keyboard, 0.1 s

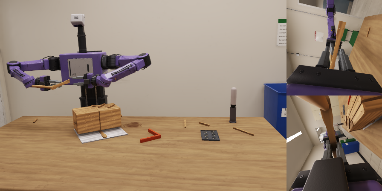R -561 276 1694, 98 8 -16, -8 100 2, 17. L -464 263 1726, -99 0 13, 0 100 1, 30. Base. Camera 1324, -1 21 98, 100 4 0

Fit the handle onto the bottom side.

R> x17 L> a5 w1
